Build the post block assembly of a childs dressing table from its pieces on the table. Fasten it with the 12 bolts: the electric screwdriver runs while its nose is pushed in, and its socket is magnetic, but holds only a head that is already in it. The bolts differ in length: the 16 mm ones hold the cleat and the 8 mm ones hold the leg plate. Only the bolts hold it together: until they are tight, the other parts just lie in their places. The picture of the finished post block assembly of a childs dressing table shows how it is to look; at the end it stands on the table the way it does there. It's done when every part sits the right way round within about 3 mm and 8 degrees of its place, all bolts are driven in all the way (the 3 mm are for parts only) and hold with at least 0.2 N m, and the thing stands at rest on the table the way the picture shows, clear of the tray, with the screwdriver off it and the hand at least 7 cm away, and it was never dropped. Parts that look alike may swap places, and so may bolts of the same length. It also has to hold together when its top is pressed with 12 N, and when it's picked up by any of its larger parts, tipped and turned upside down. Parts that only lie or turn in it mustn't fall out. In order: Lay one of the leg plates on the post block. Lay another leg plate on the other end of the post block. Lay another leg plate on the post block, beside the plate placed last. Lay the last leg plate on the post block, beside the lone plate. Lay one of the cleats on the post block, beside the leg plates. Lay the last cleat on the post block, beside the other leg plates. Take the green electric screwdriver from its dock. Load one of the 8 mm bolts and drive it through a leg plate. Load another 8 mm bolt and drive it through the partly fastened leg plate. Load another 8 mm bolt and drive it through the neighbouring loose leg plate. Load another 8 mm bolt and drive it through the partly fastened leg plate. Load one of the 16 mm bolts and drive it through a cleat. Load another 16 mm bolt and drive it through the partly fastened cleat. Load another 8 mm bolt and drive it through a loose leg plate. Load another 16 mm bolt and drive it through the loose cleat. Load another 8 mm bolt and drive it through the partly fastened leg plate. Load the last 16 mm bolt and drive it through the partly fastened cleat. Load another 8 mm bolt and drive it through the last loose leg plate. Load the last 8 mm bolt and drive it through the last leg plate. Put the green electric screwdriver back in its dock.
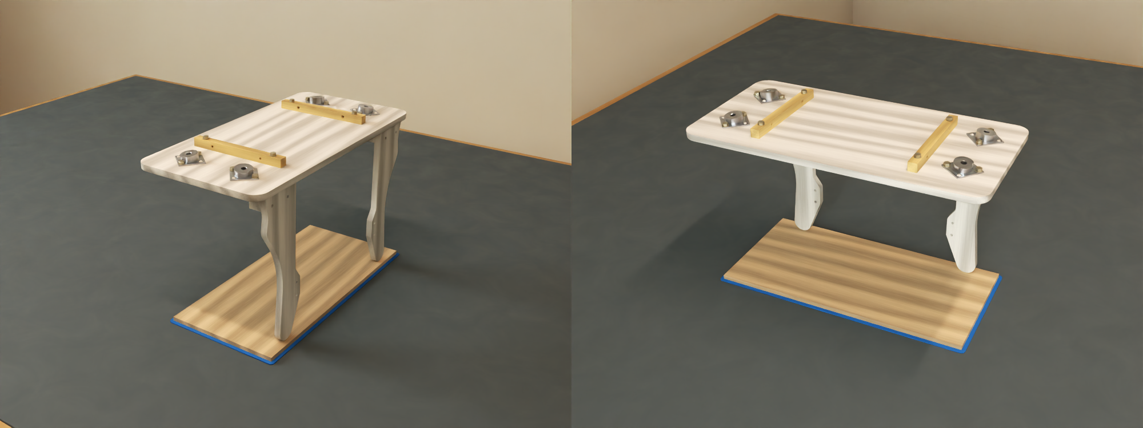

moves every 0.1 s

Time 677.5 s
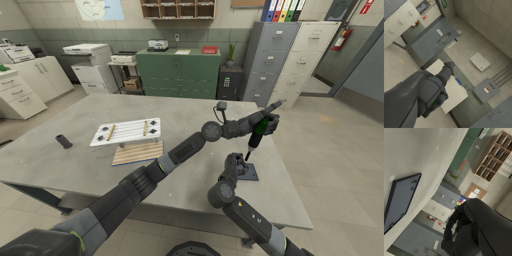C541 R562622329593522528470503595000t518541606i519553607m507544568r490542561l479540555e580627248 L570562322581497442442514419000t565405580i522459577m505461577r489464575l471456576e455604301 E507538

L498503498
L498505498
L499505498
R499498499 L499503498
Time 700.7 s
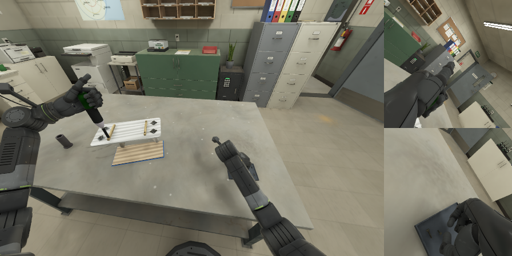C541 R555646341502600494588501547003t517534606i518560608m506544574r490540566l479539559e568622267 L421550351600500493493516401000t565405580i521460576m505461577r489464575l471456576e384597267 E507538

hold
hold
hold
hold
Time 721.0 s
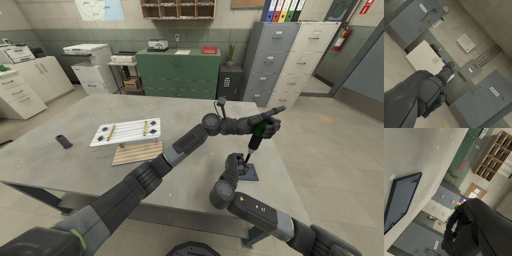C541 R563622329593522528470503595000t517540606i519554607m507544569r490542561l479540556e591617260 L568565319562498422423513438000t565405580i521460575m505461576r489464575l471456576e460600303 E507538

Rt500501500 L499500499
L499500499
hold
L500499500
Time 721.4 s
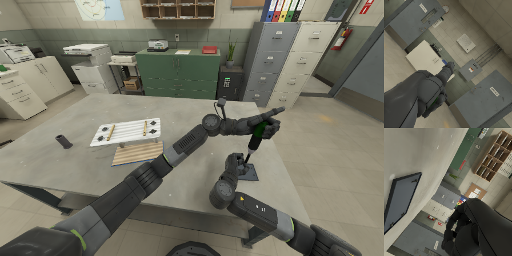C541 R563622329593522528470503595000t517540606i519554607m507544569r490542561l479540556e591617260 L568566319562498422423513438000t565405580i521460575m505461576r489464575l471456576e460601302 E507538

L500499499501497500500
L500498499501496500500
L499498499501495500500
L498498499501498501500
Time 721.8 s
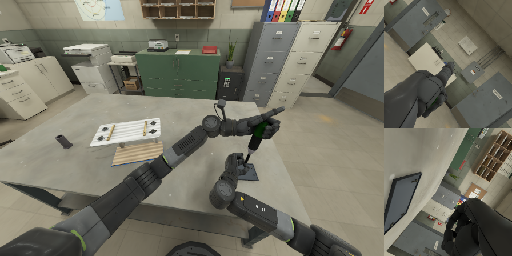C541 R563622329593522528470503595000t517540607i519554607m507544569r490542561l479540556e591617260 L569566319565499424425514435000t565405580i521460575m505461576r489465575l471456576e459601302 E507538

Rt501501499 L497499499501503501500
L496498498501508500500e504492506
Ri500499500 L496498498501510500500i500500495e504488508
L497498497501509501500e502487509
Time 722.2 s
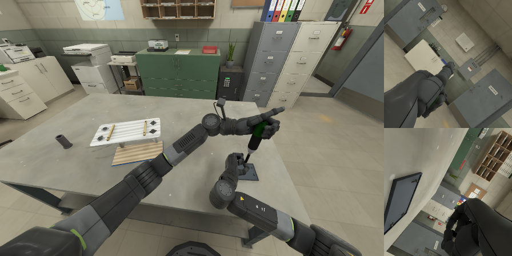C541 R562622329593522528470503595000t518540606i519553606m507544569r490542561l479540556e591617260 L568566319559499420421514441000t565405580i521460575m505461576r489465575l471456576e460599303 E507538

L499497497501504501500
L500498498501499501500
L501498500501494500500
L500499501500493500500
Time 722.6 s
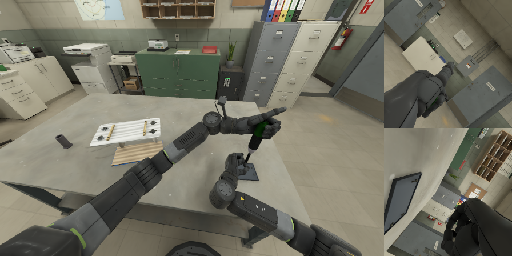C541 R562621329593522528470503595000t518540606i519553607m507544569r490542561l479540556e591617260 L568566319559499419420514442000t565405580i521460575m505461576r489465575l471456576e459598304 E507538

R499500499r500499500
hold
R499498499t500501499
hold
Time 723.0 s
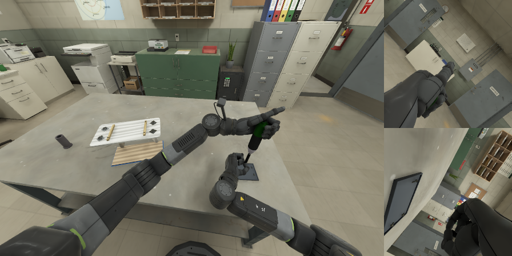C541 R563622329593522528470503595000t518540606i519553607m507544569r490541561l479540556e591617260 L568566319562499421422514439000t565405580i521460575m505461576r489465575l471456576e458599304 E507538

hold
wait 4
L499496499
L499494498
L499490498501501500500
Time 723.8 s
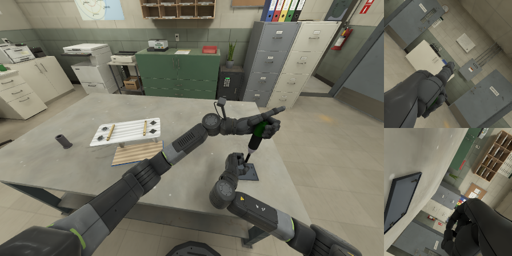C541 R562621329593522528470503595000t518541606i519553607m507544569r490541561l479540556e591617260 L568565319562499421422514439000t565405580i521460575m505461576r489465575l471456576e458599304 E507538

L498489498
L498489498
L498493498
hold
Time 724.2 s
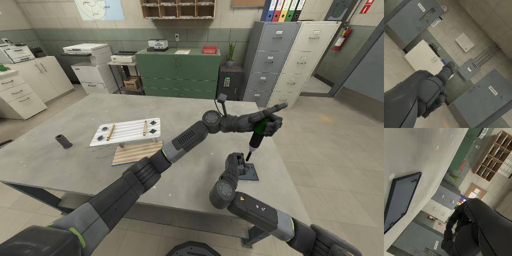C541 R562621329593522528470503595000t518541606i519553607m507544569r490541561l479540556e591617260 L568562318561499421422514439000t565405580i521460575m505461576r489465575l471456576e458597305 E507538

L499498499
hold
hold
hold
R499499499
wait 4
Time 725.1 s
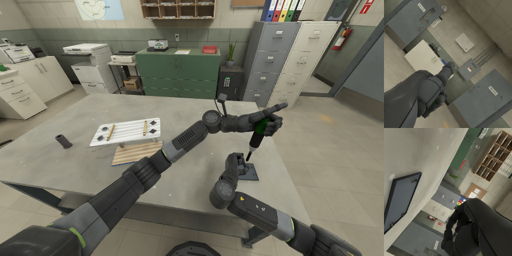C541 R562621329593522528470503595000t518541606i519553607m507544569r490541561l479540556e591617260 L568562319561499421422514439000t565405580i521460575m505461576r489465575l471456576e458597305 E507538

hold
hold
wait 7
Rt501500500i500501500m500500501r500500501
Rt500497501i499503501m500500502r500500502l500500502
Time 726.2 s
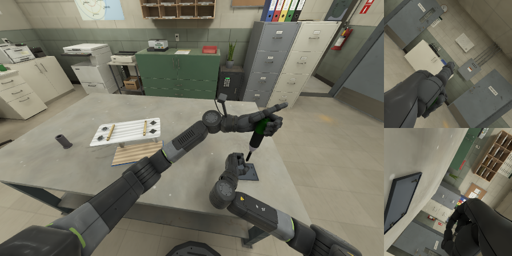C541 R562621329593522528470503595000t518541606i519553607m507544569r490541561l479540556e591617260 L568562319561499421422514439000t565405580i521460575m505461576r489465575l471456576e458597305 E507538

Rt500494501i499506501r500499503l500499503
Rt499494501i499506501m499500502r500499503
Rt500496500m499500502r500500502l500500502
Rm500500502r500500502l500500501
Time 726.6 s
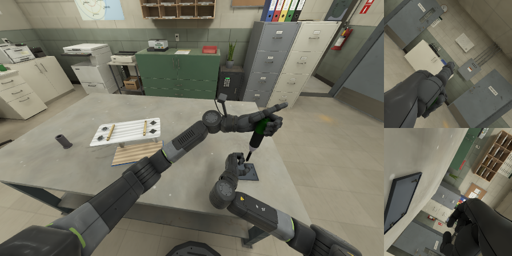C541 R562621329593522528470503595002t517534606i518560608m506543572r490540565l479539559e591617260 L568562319561499421422514439000t565405580i521460575m505461576r489465575l471456576e458597305 E507538

Rm500500502 L499497499
Rm500500502r500500501 L499495499
R497498499t500494500i500506500 L499490499
R493498498t499489501i498511500e493505498 L499483501
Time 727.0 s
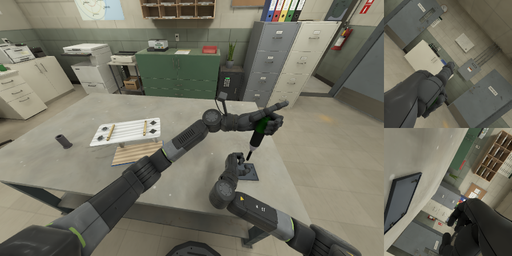C541 R562621329593522528470503595008t518531606i518564608m506543574r490540566l479539559e591617260 L568560319561499421422514439000t565405580i521460575m505461576r489465575l471456576e459596305 E507538

R489497496499499503500t499485501i498515500e488509494 L499472505
R486498496497499507500t498485505i498516506 L500461510
R489499498495498514500t497485512i498517514 L497456513
R494503501491496522500t499486515i499512514 L491454514501499500500
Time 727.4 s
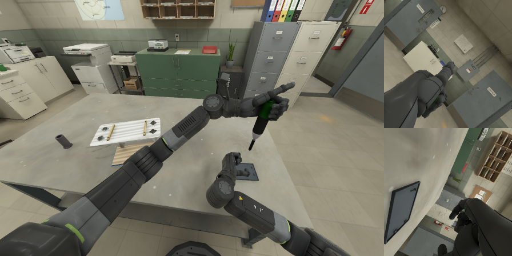C541 R558622328589535529468504595039t515511616i515586620m506543574r490540566l479539559e587620258 L568546323561499421422514439000t565405580i521460575m505461576r489465575l471456576e461588310 E507538

R500506504489495530500 L478463514501496500500
R503507506487494533500 L463475511501494501500e466491509
R504508507486495534500 L450488509501493501500e451501504
R504508507485495534500 L441495508501492500500
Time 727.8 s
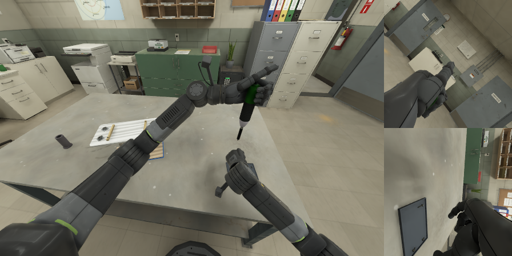C541 R558627331562575524459505591046t515505624i515589624m506543574r490540566l479539559e590620255 L553538328567499426427514433000t565405580i521460575m505461576r489465575l471456576e450584313 E507538

R502509507482496533500 L438499507501491500500e441509493
R500509508478497530500e506492510 L438499506501491500500
R497509509476498527500 L438499506501492500500
R495511509475498525500 L438500507500492500500
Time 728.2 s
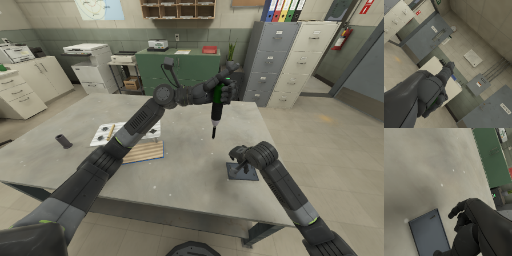C541 R557632334527596500453514587046t515504623i515589624m506543574r490540566l479539559e593618258 L530538331576499435436515424000t565405580i521460575m505461576r489465575l471456576e427587309 E507538

R495514507479498520500 L439500506501492501500e449503480
R496516504485498514500 L439499505501491501500
R498517501491499508500 L439499505501491500500
R499514499 L439500506501492500500e457502472
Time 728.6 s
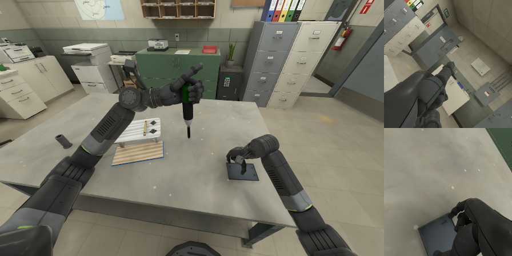C541 R556638335510598481448521583046t515504623i515589624m506543574r490540566l479539559e590617262 L507539334584499446446514417000t565405580i521460575m505461576r489465575l471456576e408589300 E507538

R500508499 L440500507501492500500r500500495
L440500508501492501500
L440500507500492501500
L439499507500492501500m500499494
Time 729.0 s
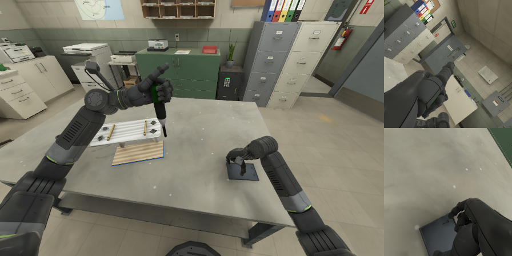C541 R556640335510598481448521583046t515504623i515589624m506543574r490540566l479539559e590617261 L483539338590499456456514411000t565405580i521461574m505462576r489465574l471456576e393589288 E507538

L439499506501491500500e471495468
L440499506501491500500
L441499506501492500500
L440499507501492501500
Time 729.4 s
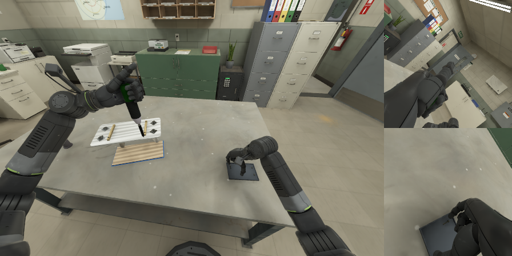C541 R556640335510598481448521583046t515504623i515589624m506543574r490540566l479539559e590617261 L460539341594499467468515407000t565405580i521461574m505462575r489465574l471456576e382587276 E507538

L439499508501491501500e482492474
L439499507500491501500
R501499499 L439499507500491500500e491498482
L440500506501492500500
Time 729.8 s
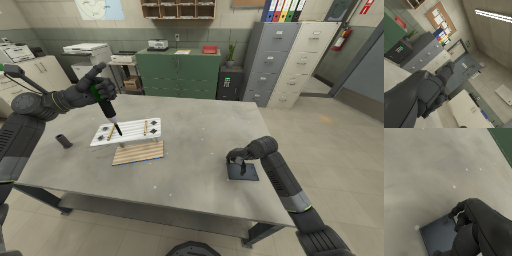C541 R556640335510598481448521583046t515504623i515589624m506543574r490540566l479539559e590617261 L437539345598499479480514403000t565405580i521461574m505462575r489465574l471456576e377585266 E507538

L440501507501492501500
L442501507500492501500
L449502506500492501500
L460505505501494500500
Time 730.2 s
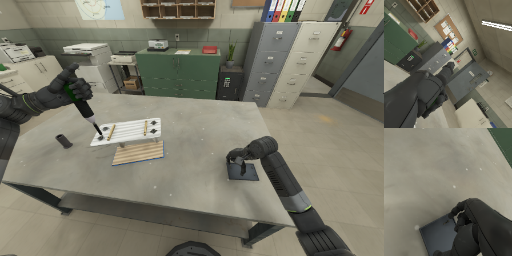C541 R556640335510598481448521583046t515504623i515589624m506543574r490540566l479539559e590617261 L415541348600499490490514402000t565405580i521461574m505462575r489465574l471456576e375584263 E507538

L474509503501496501500
L488513501
L496513499
L500509499
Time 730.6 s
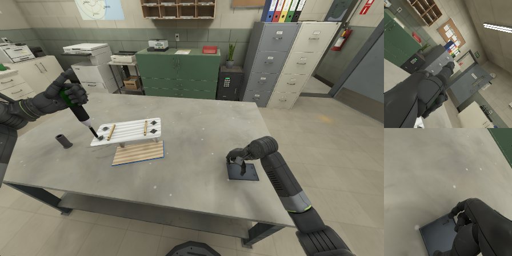C541 R556640335510598481448521583046t515504623i515589624m506543574r490540566l479539559e590617261 L410546349600499493493515401000t565405580i521461574m505462575r489465574l471456576e376586262 E507538

L501504498
hold
L501498498500500501500
L501498499
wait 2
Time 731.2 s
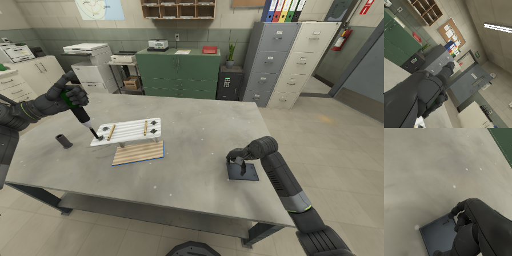C541 R556640335510598481448521583046t515504623i515589624m506543574r490540566l479539559e590617261 L410547349600499493493515401000t565405580i521461574m505462575r489465574l471456576e376587261 E507538

hold
hold
hold
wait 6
L502497498
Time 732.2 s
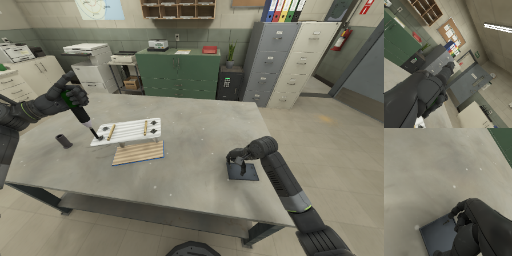C541 R556640335510598481448521583046t515504623i515589624m506543574r490540566l479539559e590617261 L410547349600499492493515401000t565405580i521461574m505462575r489465574l471456576e376587261 E507538

L504497497
L505498497
L504500497
L502501498
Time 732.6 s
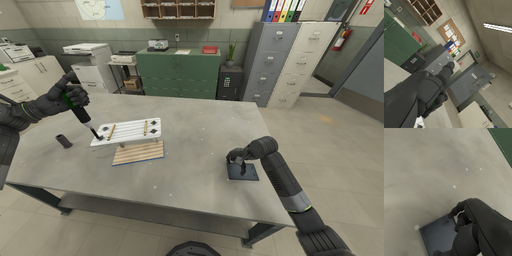C541 R556640335510598481448521583046t515504623i515589624m506543574r490540566l479539559e590617261 L411547348600499492493515401000t565405580i521461574m505462575r489465574l471456576e376587261 E507538

L501501499
L501500499500500501500
hold
L501499499
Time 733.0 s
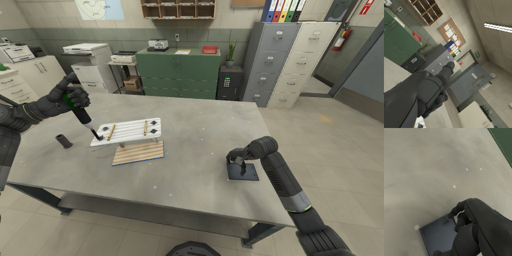C541 R556640335510598481448521583046t515504623i515589624m506543574r490540566l479539559e590617261 L411548348600499492493514401000t565405580i521461574m505462575r489465574l471456576e376588261 E507538

L500499500
hold
L500499500
hold
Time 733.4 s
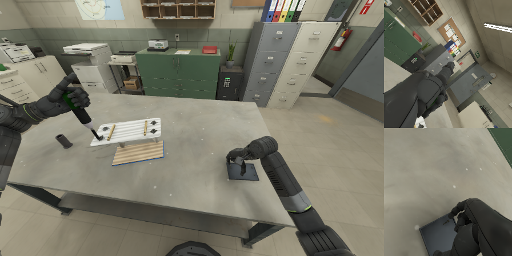C541 R556640335510598481448521583046t515504623i515589624m506543574r490540566l479539559e590617261 L411548349600499493493514401000t565405580i521461574m505462575r489465574l471456576e376588261 E507538

L501500499
hold
hold
L502498498
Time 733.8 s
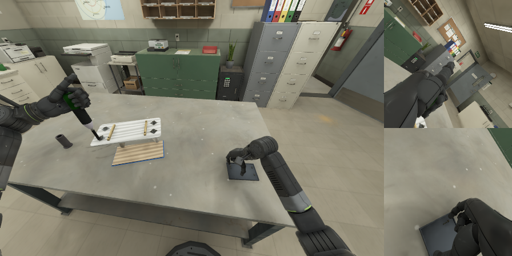C541 R556640335510598481448521583046t515504623i515589624m506543574r490540566l479539559e590617261 L411549349600499493493514401000t565405580i521461574m505462575r489465574l471456576e376588261 E507538

L502499498
L502500498
L501501498
L501502498
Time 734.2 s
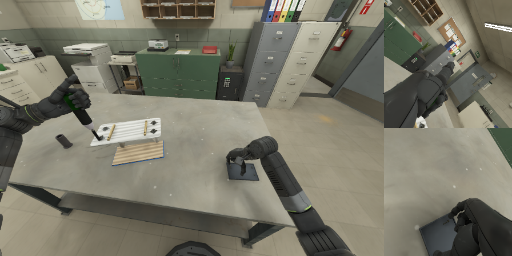C541 R556640335510598481448521583046t515504623i515589624m506543574r490540566l479539559e590617261 L411550348600499493493515401000t565405580i521461574m505462575r489465574l471456576e377588261 E507538

hold
L501498499
hold
hold
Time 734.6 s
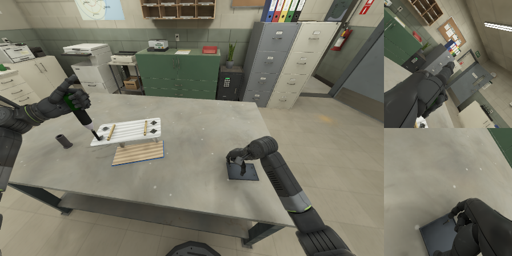C541 R556640335510598481448521583046t515504623i515589624m506543574r490540566l479539559e590617261 L411550348600500492493514401000t565405580i521461574m505462575r489465574l471456576e376588261 E507538

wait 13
L502499499
L503501499
L503503499
L503504500
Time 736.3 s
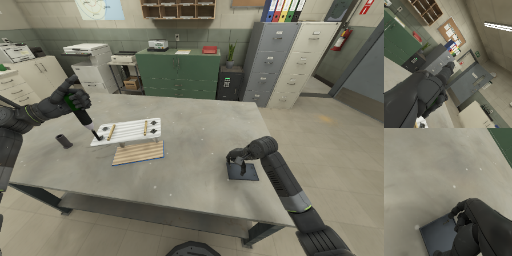C541 R556640335510598481448521583046t515504623i515589624m506543574r490540566l479539559e590617262 L411550348600500493493515401000t565405580i521461574m505462575r489465574l471456576e376589261 E507538

L503503500
L503503500
L503503500
hold
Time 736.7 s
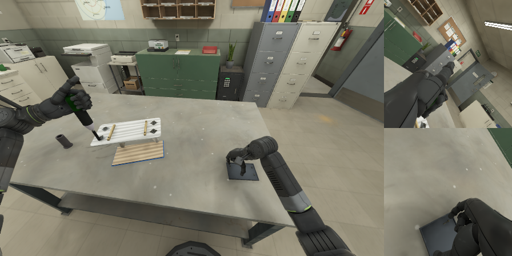C541 R556640335510598481448521583046t515504623i515589624m506543574r490540566l479539559e590617262 L411551349600501493493515401000t565405580i521461574m505462575r489465574l471456576e377589261 E507538

L502503500
L502503500
L502503500
L502503500
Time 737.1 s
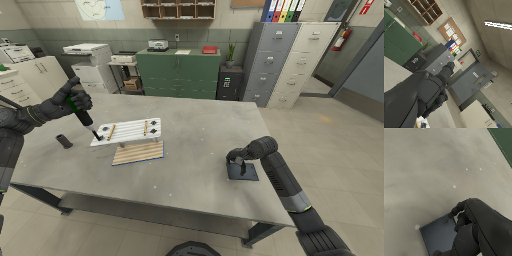C541 R556640335510598481448521583046t515504623i515589624m506543574r490540566l479539559e590617262 L412551349600502493492515401000t565405580i521461574m505462575r489465574l471456576e376589261 E507538

hold
hold
L502502500
Le518523512
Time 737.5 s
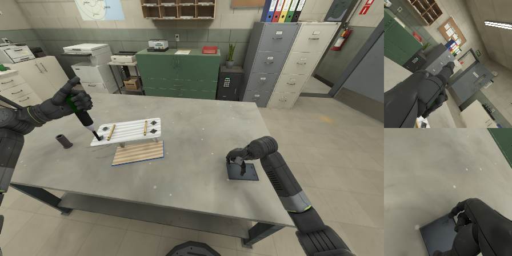C541 R556640335510598481448521583046t515504623i515589624m506543574r490540566l479539559e590617262 L412551348600502493492515401000t565405580i521461574m505462575r489465574l471456576e377589261 E507538

R501500500 L502503500
R501503500 L502504501
R501506499
R500508499 L502504500
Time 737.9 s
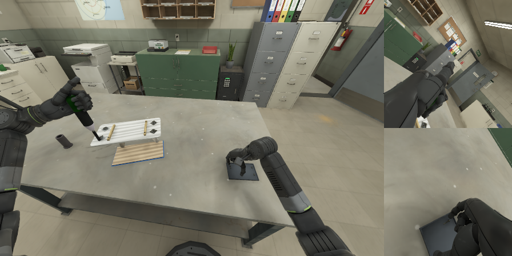C541 R556641335510598481448521583046t515504623i515589624m506543574r490540566l479539559e590617261 L412552348600502493493515401000t565405580i521461574m505462575r489465574l471456576e380594264 E507538

R500509499
R502508500 L502504500
R504505500
R506502501 L502504500
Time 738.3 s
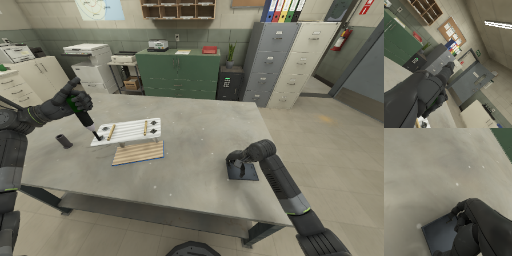C541 R556644335510598481448521583046t515504623i515589624m506543574r490540566l479539559e590618260 L412552348600502493493515401000t565405580i521461574m505462575r489465574l471456576e381594264 E507538

R506500501
R507500500
R507499500 L501504501
R508499499
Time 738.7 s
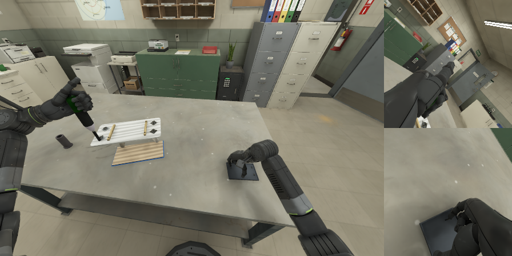C541 R558644335510598481448521583046t515504623i515589624m506543574r490540566l479539559e591618260 L412552348600502493493515401000t565405580i521461574m505462575r489465574l471456576e381594264 E507538

R508499499
R508500498 L502504501
R507500498
R505500498
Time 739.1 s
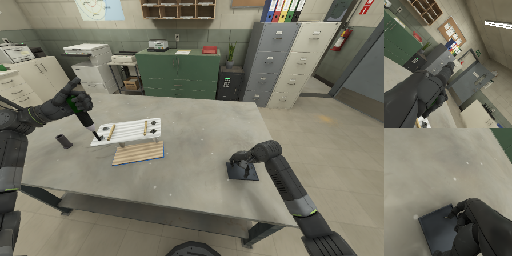C541 R561644335510598481448521583046t515504623i515589624m506543574r490540566l479539559e593618258 L412552348600502493493515401000t565405580i521461574m505462575r489465574l471456576e381594264 E507538

R503499498
R501498499 L501504500
R500496500 Li500500495
R500491501 L502504500
